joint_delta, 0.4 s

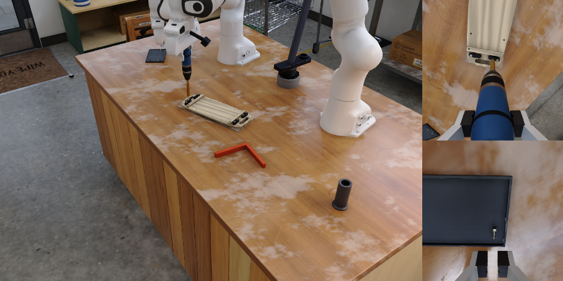R joints -48 13 -1 159 0 9 -195, 305 -636 47, -1 1 -100, -55 -84 0, 10. L joints 27 19 23 109 -9 56 -6, 469 -95 235, -2 4 -100, 87 49 0, 36. Camera 1173 1180 917, -43 -67 -60, -84 55 -2

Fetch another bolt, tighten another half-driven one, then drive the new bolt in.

R479526511493472481515500 L500499500499500502500464
